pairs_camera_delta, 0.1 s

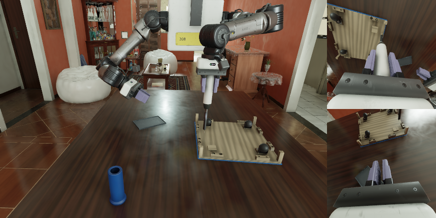R -79 -49 877, 84 54 5, -19 38 -91, 9. L 161 -74 705, -2 93 36, -100 -4 5, 30. Base. Camera 466, 1 -92 -39

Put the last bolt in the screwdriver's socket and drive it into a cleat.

R: position x=+0 y=+0 z=-1 grip=+1 | L: position x=+35 y=+13 z=-31 rotation rx=+0.1 ry=-1.6 rz=-0.6 grip=-29 | base forward=+0 left=+0 turn_left=+0.0
